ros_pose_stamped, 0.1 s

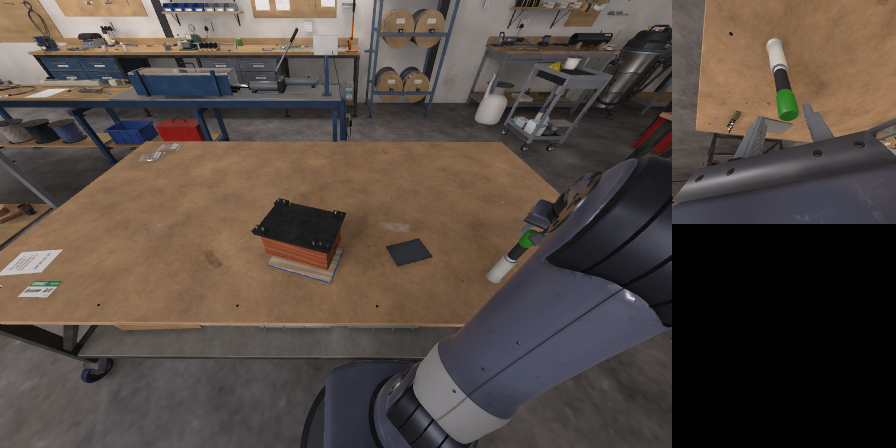R 420 -389 254, 37 -33 -87, 68 74 0, 54. Base. Head 0 45. Camera 22 152 698, 70 0 -71, 0 -100 0
pose: {position: {x: 0.4197, y: -0.3893, z: 0.2544}, orientation: {x: 0.352, y: 0.901, z: -0.091, w: 0.239}}
gripper: {position: 0.0540}
base: {forward: 0.0000, left: 0.0000, turn_left: 0.000}
head: {pan: -0.001, tilt: 0.792}

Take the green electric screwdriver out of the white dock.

pose: {position: {x: 0.4197, y: -0.3892, z: 0.2546}, orientation: {x: 0.352, y: 0.901, z: -0.091, w: 0.239}}
base: {forward: -0.0001, left: 0.0001, turn_left: 0.000}
